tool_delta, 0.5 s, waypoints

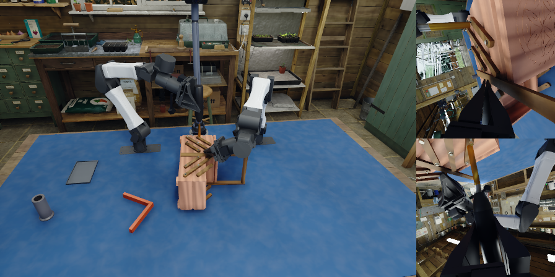R -24 445 887, 89 29 -35, 36 0 93, 35. L 6 571 775, -88 46 15, 37 84 -40, 3. Camera 744, 1 55 83, 100 -2 0

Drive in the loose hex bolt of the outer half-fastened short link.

R499500497500500500490 L500500500500500500501
